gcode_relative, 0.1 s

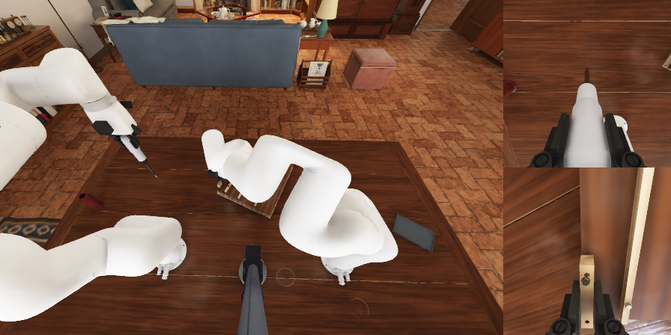R 373 153 76, 3 1 -100, -42 -91 -2, 11. L 349 440 337, 0 0 -100, 0 -100 0, 34. Camera -87 2 799, 59 2 -81, 3 -100 0

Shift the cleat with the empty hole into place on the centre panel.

T1 G91 G1 X0.0 Y0.0 Z0.0 A0.0 B0.0 C0.0 S0.0
T2 G91 G1 X0.0 Y0.0 Z0.0 A0.0 B0.0 C0.0 S0.0
